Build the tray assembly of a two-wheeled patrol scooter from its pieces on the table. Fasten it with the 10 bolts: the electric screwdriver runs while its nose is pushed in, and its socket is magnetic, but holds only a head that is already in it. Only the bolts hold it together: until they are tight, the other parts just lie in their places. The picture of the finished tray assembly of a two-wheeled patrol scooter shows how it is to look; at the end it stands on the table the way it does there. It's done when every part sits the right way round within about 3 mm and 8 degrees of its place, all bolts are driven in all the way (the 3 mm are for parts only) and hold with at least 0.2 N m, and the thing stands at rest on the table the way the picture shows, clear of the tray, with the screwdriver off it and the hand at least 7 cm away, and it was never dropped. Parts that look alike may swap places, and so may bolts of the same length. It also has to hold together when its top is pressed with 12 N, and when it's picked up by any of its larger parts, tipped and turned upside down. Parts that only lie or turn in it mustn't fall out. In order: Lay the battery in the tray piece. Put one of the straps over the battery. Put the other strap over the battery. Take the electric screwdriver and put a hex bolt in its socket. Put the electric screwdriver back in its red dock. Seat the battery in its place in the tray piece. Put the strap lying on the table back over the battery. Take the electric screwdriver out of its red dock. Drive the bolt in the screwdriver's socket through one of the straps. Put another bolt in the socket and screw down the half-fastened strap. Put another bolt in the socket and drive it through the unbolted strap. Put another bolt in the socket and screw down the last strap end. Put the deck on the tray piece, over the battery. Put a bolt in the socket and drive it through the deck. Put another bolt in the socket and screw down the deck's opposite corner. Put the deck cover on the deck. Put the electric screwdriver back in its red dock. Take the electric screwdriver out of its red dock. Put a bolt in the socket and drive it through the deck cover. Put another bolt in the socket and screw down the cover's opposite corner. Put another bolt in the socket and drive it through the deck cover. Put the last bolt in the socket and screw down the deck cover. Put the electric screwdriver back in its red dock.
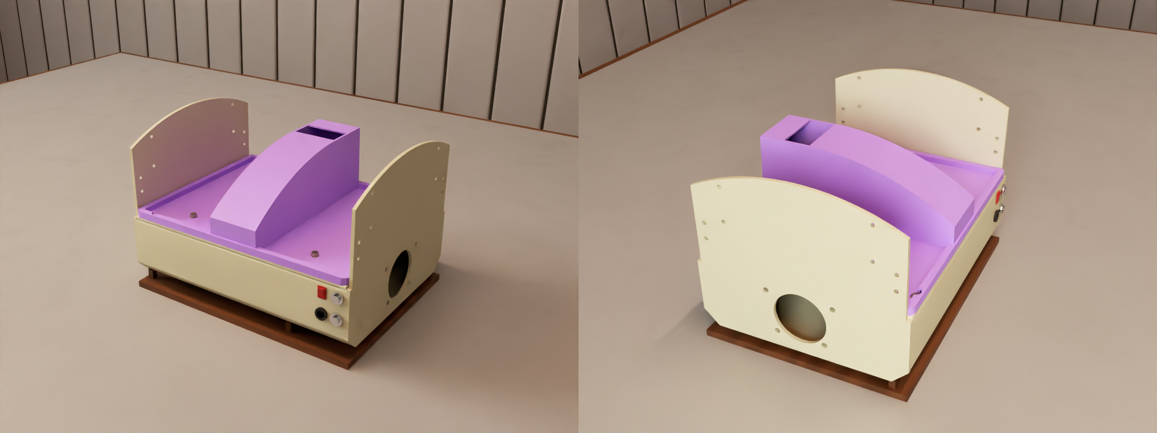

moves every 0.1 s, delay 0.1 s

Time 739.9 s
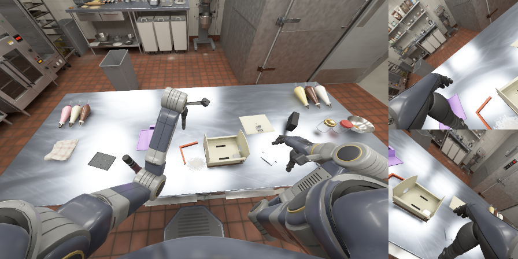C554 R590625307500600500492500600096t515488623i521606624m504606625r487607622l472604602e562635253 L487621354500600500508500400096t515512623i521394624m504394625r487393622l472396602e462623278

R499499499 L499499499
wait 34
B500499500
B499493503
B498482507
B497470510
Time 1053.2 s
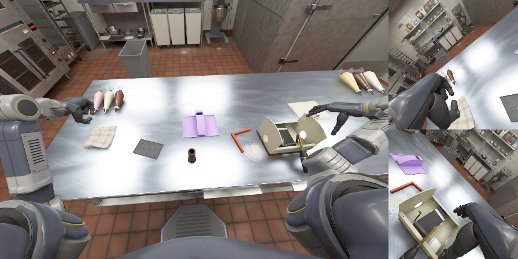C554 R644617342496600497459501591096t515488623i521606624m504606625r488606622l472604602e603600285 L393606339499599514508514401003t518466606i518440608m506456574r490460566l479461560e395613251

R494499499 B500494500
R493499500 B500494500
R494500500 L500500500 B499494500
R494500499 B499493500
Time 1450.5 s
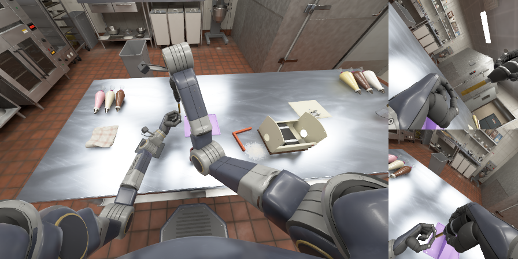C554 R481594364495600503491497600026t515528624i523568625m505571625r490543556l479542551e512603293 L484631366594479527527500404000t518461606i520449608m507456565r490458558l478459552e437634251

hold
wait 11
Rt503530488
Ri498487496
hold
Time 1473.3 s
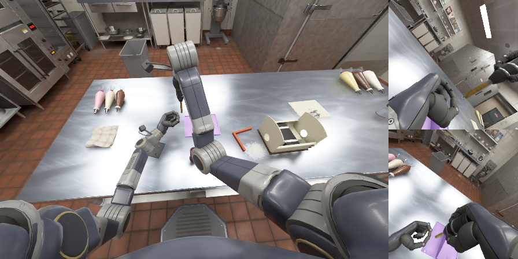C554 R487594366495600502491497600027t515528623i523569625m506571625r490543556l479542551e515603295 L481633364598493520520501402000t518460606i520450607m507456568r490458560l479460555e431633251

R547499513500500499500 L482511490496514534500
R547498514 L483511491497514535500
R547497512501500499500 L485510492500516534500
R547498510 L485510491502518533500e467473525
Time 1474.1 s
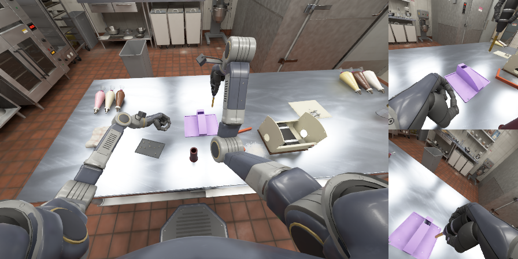C554 R529594376497600502491497600027t515528623i523569625m506571625r490543556l479542551e533604304 L465647355559578478464501407000t518460606i520450607m507456568r490458560l479460555e405614269

R548496498 L489510491509532514500t500499500i500500499m499500501r500501501l500500501
R547497497501500499500 L489510491509534511500t499501500i499496500m499501503r500501503l501501502
R547497498 L490510490509535508500t499502500i499494501m500500505r500501505l501502503e504481527
R548498498500500499500 L490509490508536505500m500500505l500502503
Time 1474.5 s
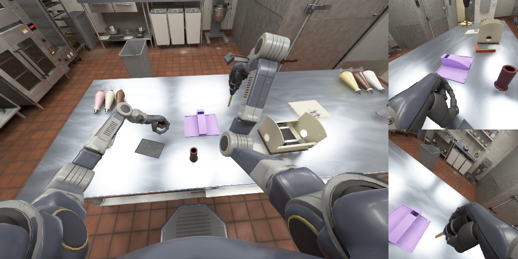C554 R550593376498600503491497600027t515528623i523569625m506571625r490543556l479542551e541603307 L459652351528591468423501436000t518461606i519448607m506457570r490459562l479460556e405606279

R548497497 L490510490507536503500t500504501i499494501m500500502l500500502
R548497495 L490510490507536502500t500502500i499497500m500500501
R548497492500500499500t502530488 L490510491507536501500t500505500i499495500m500500501l500499501
R547499489 L489510491507536500500l500500501
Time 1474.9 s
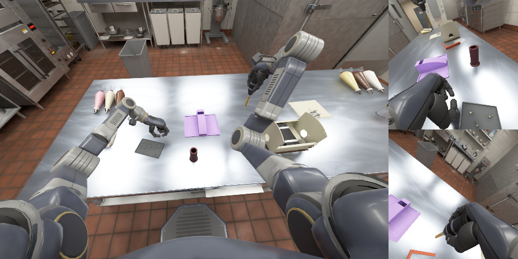C554 R572592374498600503491497600026t515528623i523568625m506571625r490543556l479542551e552601309 L453658347506595470401502487000t517464606i518442608m506457574r490459566l479461559e411600289

R547498488 L489509491506537499500
R547497489t503530488 L489509491506536498500e519486520
R546498490501501499500i499488497 L491508492506531498500
R544501491 L493506493504524498500
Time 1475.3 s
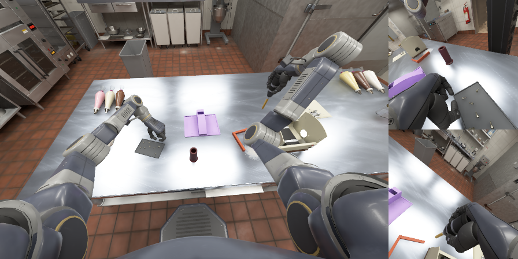C554 R593592370499600503491497600026t515528623i523568625m506571625r490543556l479542551e563598310 L447662344493598480409502541005t517467606i518439608m506457574r490459566l479461559e417595296

R541505491500500499500e520495499 L495503495502514499500
R537511491
R527519492500500499500
R516526493 L500499498
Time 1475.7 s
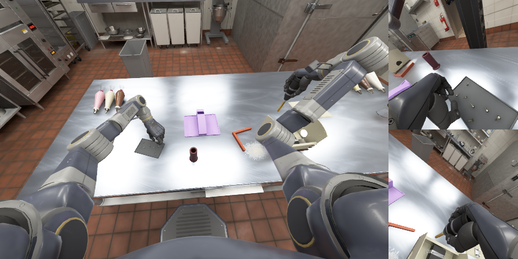C554 R611596367500600503492497600026t515528623i524568625m506571625r490543556l479542551e571598308 L446663344492598484417502556005t517468606i518439608m506457574r490459566l479461559e419595298

R507529494
R503530494
R501530495
R501529495
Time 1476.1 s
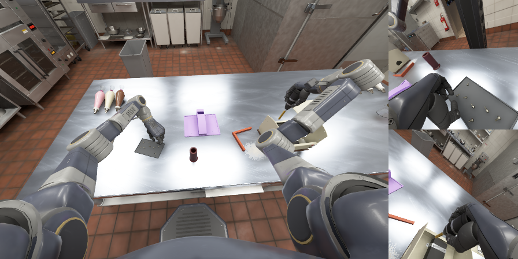C554 R615610365500600503491497600026t515528623i524568625m506571625r490543556l479542551e570607303 L446663343492598484417502556005t517468606i518439608m506457574r490459566l479461559e419595297

R501529495
R501529496
R500525496
R500518495
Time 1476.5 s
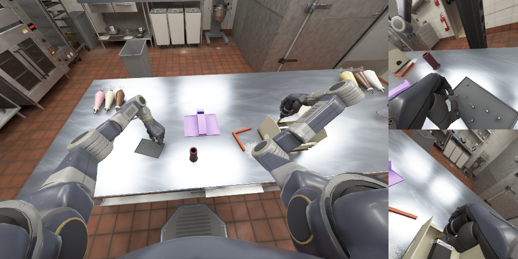C554 R616624363500600503492498600026t515528623i524568625m506571625r490543556l479542551e568613297 L446663343492598484417502556005t517468606i518439608m506457574r490459566l479461559e419595298

R500509496
hold
hold
hold
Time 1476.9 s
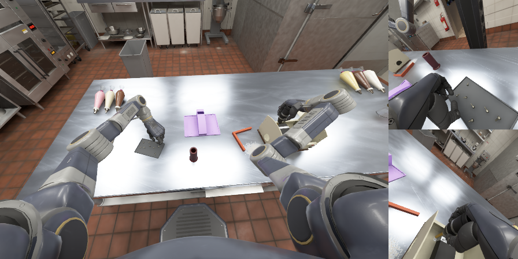C554 R616629363500600503492497600026t515528623i524568625m506571625r490543556l479542551e567615296 L446663344492598484417502556005t517468606i518439608m506457574r490459566l479461559e419595298

hold
Rt504530488
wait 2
Ri498487496
hold
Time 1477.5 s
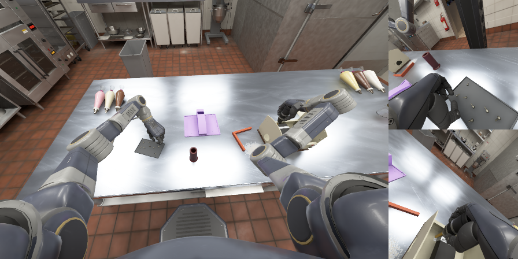C554 R616628363500600503492497600026t516528623i524568625m506571625r490543556l479542551e567615296 L446663344492598484417502556005t517468606i518439608m506457574r490459566l479461559e419595298

hold
Rt502530488
hold
hold
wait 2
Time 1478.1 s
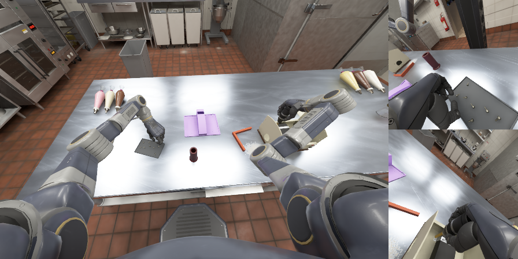C554 R616628363500600503492497600026t516528623i524568625m506571625r490543556l479542551e567615296 L446663344492598484417502556005t517468606i518439608m506457574r490459566l479461559e419595298

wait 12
Rm499482492
hold
hold
Ri498488497
hold
hold
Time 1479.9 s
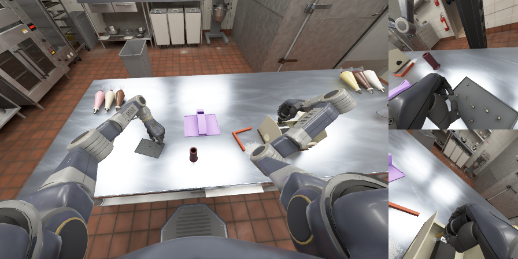C554 R616628363500600503492497600026t516528623i524568625m505571624r490543556l479542551e567615296 L446663344492598484417502556005t517468606i518439608m506457574r490459566l479461559e419595298

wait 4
Rt502530488
R500499499
R502504499
R504508499
R504508498
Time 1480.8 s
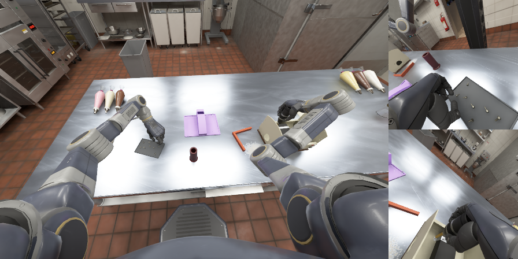C554 R617631363500600503492497600026t516528623i524568625m505571624r490543556l479542551e568615296 L446663344492598484417502556005t517468606i518439608m506457574r490459566l479461559e419595298

R503507498m500483493
R501504498t501530488
R500502498
R500501499
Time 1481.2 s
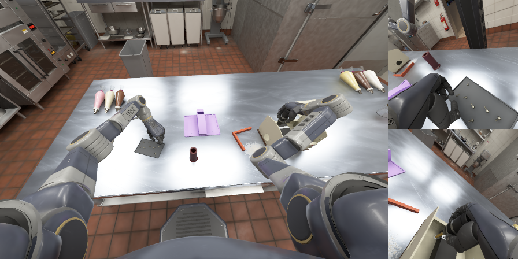C554 R618634362500600503491497600026t515528623i524568625m506571624r490543556l479542551e568616295 L446663344492598484417502556005t517468606i518439608m506457574r490459566l479461559e419595298

R500501499
hold
R499501499
hold
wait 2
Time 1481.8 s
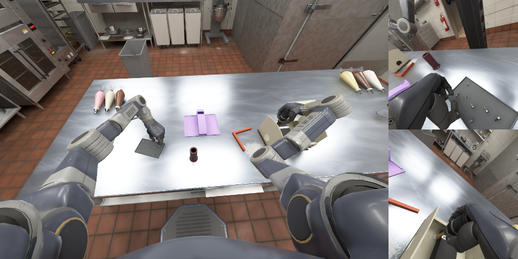C554 R618634363501600503492497600026t515528623i524568625m506571624r490543556l479542551e568616295 L446663344492598484417502556005t517468606i518439608m506457574r490459566l479461559e419595298

hold
hold
hold
hold
Ri498487496
hold
hold
Rt503530488
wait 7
R499501500
R498501501
R498501502
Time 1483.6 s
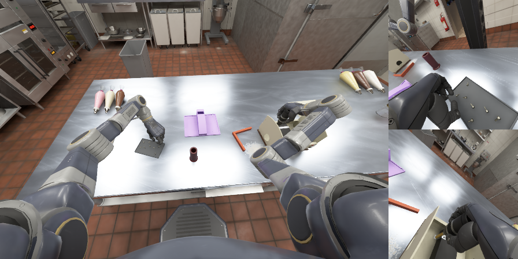C554 R618634363501600503492497600026t515528623i524568625m506571624r490543556l479542551e568616295 L446663344492598484417502556005t517468606i518439608m506457574r490459566l479461559e419595298

R498501501
hold
hold
R501497498
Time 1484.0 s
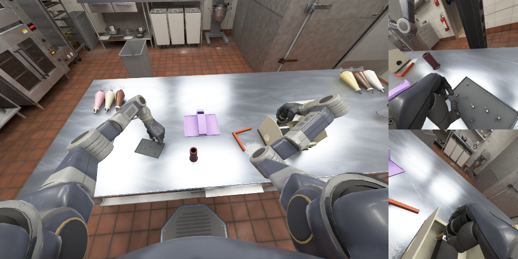C554 R617635363500600502492498600026t515528623i524568625m506571625r490543556l479542551e567616294 L446663343492598484417502556005t517468606i518439608m506457574r490459566l479461559e419595297

hold
R500497498501500500500
hold
hold
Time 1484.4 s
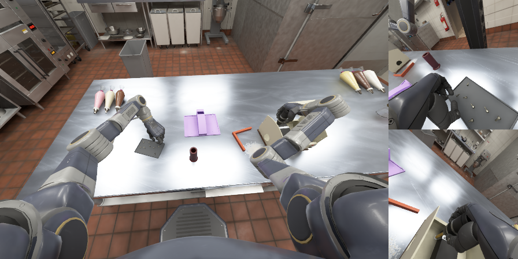C554 R618635363500600503492497600026t515528623i524568625m506571625r490543556l479542551e568616294 L446663344492598484417502556005t517468606i518439608m506457574r490459566l479461559e419595298

hold
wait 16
R500501499
R500505499
R500507498
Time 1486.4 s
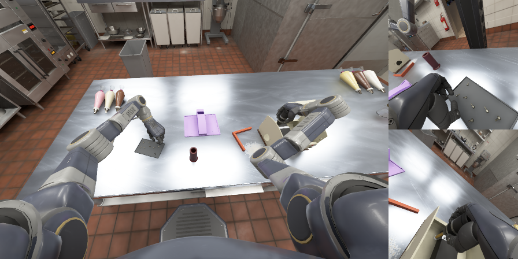C554 R618635363500600503492497600026t515528623i524568625m506571624r490543556l479542551e568616294 L446663344492598484417502556005t517468606i518439608m506457574r490459566l479461559e419595298

R500509498
R500507499i497487496
R500506499
hold
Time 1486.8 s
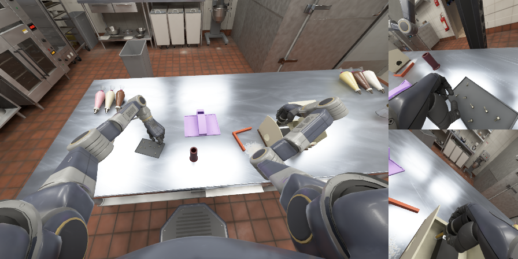C554 R618636364501600504492496600026t515528623i523568625m506571624r490543556l479542551e568617294 L446663344492598484417502556005t517468606i518439608m506457574r490459566l479461559e419595298

R500506498m501483493
R500507498
hold
Rm499483494
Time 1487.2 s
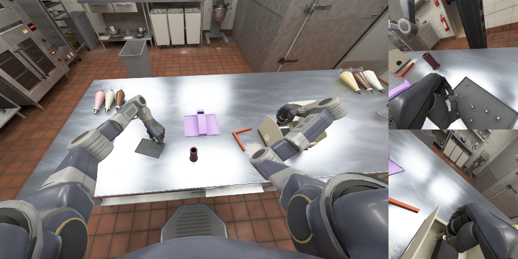C554 R618637364501600504492496600026t515528623i523568625m507571624r490543556l479542551e568617294 L446663344492598484417502556005t517468606i518439608m506457574r490459566l479461559e419595298

hold
hold
hold
hold
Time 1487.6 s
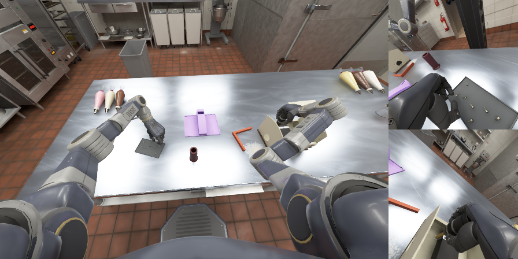C554 R618637364501600504492496600026t515528623i523568625m506571625r490543556l479542551e568617294 L446663344492598484417502556005t517468606i518439608m506457574r490459566l479461559e419595298

hold
hold
R500506498
R500507498
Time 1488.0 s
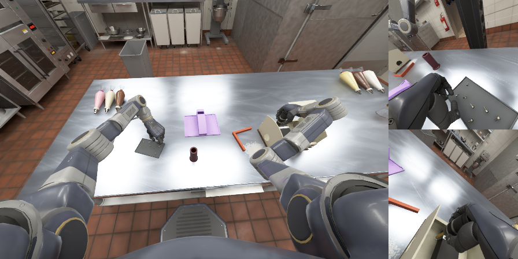C554 R618637364501600504492496600026t515528623i523568625m506571625r490543556l479542551e568617294 L446663344492598484417502556005t517468606i518439608m506457574r490459566l479461559e419595298

hold
hold
hold
R500507498
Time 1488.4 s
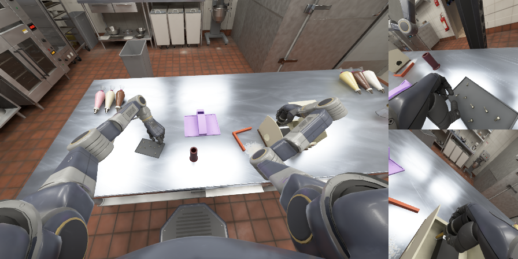C554 R618637364501600504492496600026t515528623i523568625m506571625r490543556l479542551e568617294 L446663344492598484417502556005t517468606i518439608m506457574r490459566l479461559e419595298

hold
R500507498
hold
hold
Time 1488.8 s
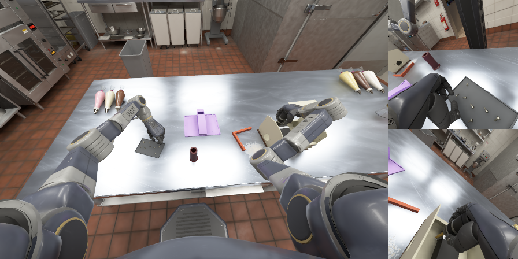C554 R618637364501600504492496600026t515528623i523568625m506571625r490543556l479542551e568617294 L446663344492598484417502556005t517468606i518439608m506457574r490459566l479461559e419595298

R500507498
hold
hold
R500507498
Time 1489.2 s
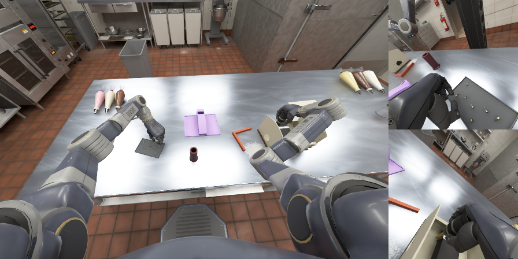C554 R618637364501600504492496600026t514528623i523568625m506571625r490543556l479542551e568617294 L446663344492598484417502556005t517468606i518439608m506457574r490459566l479461559e419595298

Rt507530488i499489497m499482493
Rt509531488
Rt506530488i498488497
R500508498
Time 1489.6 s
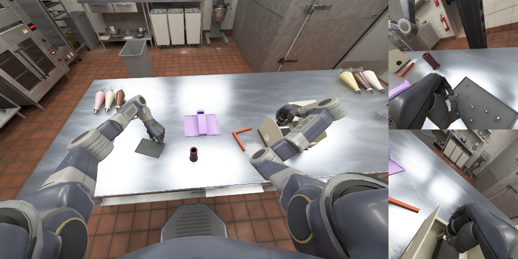C554 R618637364500600504491496600026t514528623i524568625m506571625r490543556l479542551e568617294 L446663344492598484417502556005t517468606i518439608m506457574r490459566l479461559e419595298

hold
hold
hold
hold
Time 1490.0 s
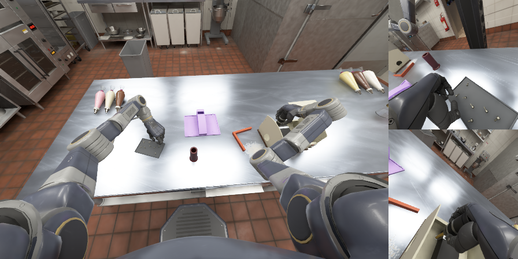C554 R618637364501600504492496600026t515528623i523568625m506571624r490543556l479542551e568617294 L446663344492598484417502556005t517468606i518439608m506457574r490459566l479461559e419595298

hold
hold
hold
hold
Re520511477
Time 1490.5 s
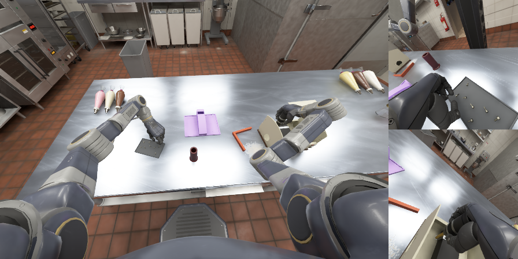C554 R618637364501600504492496600026t515528623i523568625m506571624r490543556l479542551e568617294 L446663344492598484417502556005t517468606i518439608m506457574r490459566l479461559e419595298

hold
Ri498487496
hold
hold
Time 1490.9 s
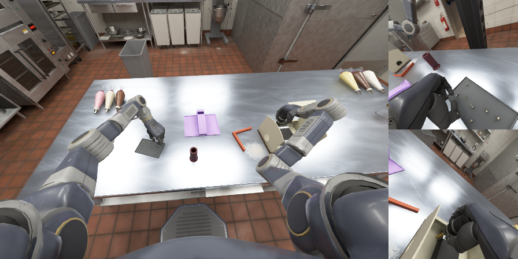C554 R618638364501600504492496600026t515528623i523569625m506571624r490543556l479542551e573620289 L446663344492598484417502556005t517468606i518439608m506457574r490459566l479461559e419595298

hold
hold
hold
hold
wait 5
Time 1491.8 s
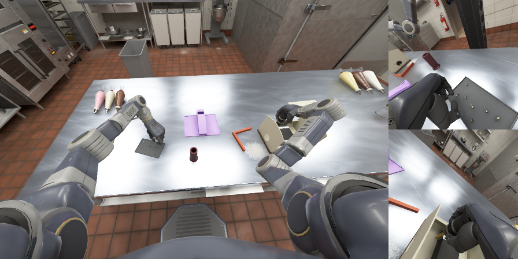C554 R618638364501600504492496600026t515528623i523569625m506571624r490543556l479542551e573620289 L446663344492598484417502556005t517468606i518439608m506457574r490459566l479461559e419595298

hold
hold
Rt503529488
hold
hold
Rt503529489
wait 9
Rt502529489
hold
hold
hold
Ri499487497
Rm500482493
hold
hold
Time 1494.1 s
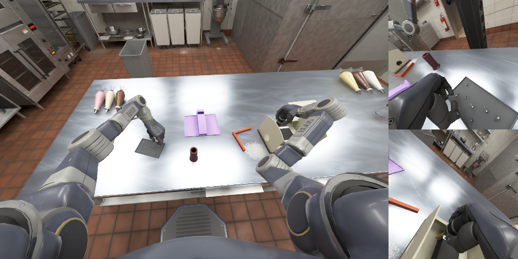C554 R618638364501600504492496600026t515528623i524568625m507571624r490543556l479542551e573620289 L446663344492598484417502556005t517468606i518439608m506457574r490459566l479461559e419595298

hold
hold
hold
hold
hold
Rt503529489
hold
hold
hold
Ri498487496
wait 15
Rt504529489
hold
hold
